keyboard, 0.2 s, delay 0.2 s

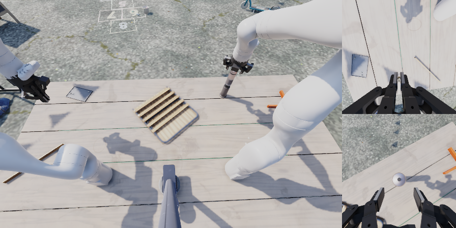R 334 558 618, 20 91 37, 88 0 -47, 63. L -566 539 418, 4 100 -7, -8 -7 -99, 6. Camera 811, 0 85 52, 100 0 0

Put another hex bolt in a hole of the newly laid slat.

L> d28 r10 s32 e3 l4 x2
